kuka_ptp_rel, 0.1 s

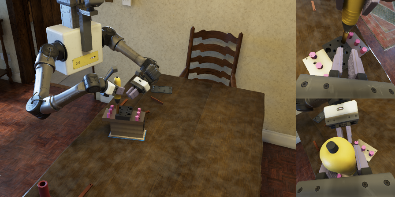R joints 55 43 -33 101 -75 72 -36, 554 -174 293, 15 87 -47, 98 -18 0, 35. L joints 65 11 -54 79 100 -68 134, 565 -96 232, -15 -86 -48, -99 17 0, 15. Torso joints 492. Base. Camera 1512 -1136 1046, -54 67 -51, 77 64 4

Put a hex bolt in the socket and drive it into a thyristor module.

R: GRIP(19.6)
